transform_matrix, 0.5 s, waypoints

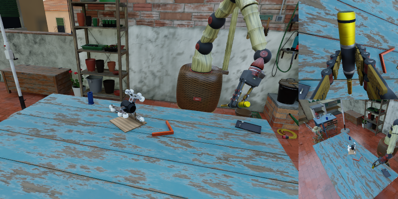R 612 207 231, 40 -33 -86, 19 -88 43, 30. Base. Camera 1643 -17 664, -89 -22 -41, -25 97 2
matrix: 0.899 0.187 0.396 0.612 0.331 -0.883 -0.334 0.207 0.287 0.431 -0.855 0.231; gripper: 0.030
base: 0.000 0.000 0.000

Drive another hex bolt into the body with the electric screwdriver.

matrix: 0.894 -0.232 0.382 0.654 0.014 -0.840 -0.543 0.028 0.447 0.491 -0.748 0.305; gripper: 0.000
